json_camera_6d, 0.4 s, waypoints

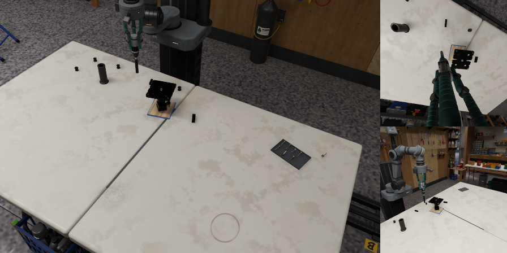R -244 -363 1459, -5 70 71, 80 -40 45, 32. Base. Camera 1098, 4 -71 -71
{"arm": {"position": [-0.244, -0.363, 1.459], "rotation": [-0.597, -0.592, 0.541, 0.801, -0.400, 0.446], "gripper": 0.032}, "base": [0.000, 0.000, 0.000]}

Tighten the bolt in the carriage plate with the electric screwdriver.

{"arm": {"position": [-0.166, -0.325, 1.426], "rotation": [-0.459, -0.642, 0.615, 0.888, -0.298, 0.351], "gripper": 0.001}, "base": [0.000, 0.000, 0.000]}
